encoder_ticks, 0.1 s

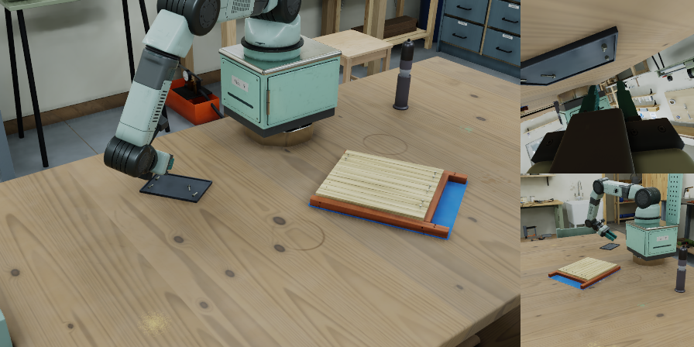R joints 63 74 -9 78 -13 83 -5, 63 -402 62, -60 61 -52, -77 -61 18, 32. Camera 1258 -960 778, -71 50 -50, 58 82 0
2768,2892,1947,2941,1906,2991,1995,32

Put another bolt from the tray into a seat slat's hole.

2783,2937,1945,2881,1892,3034,1960,32
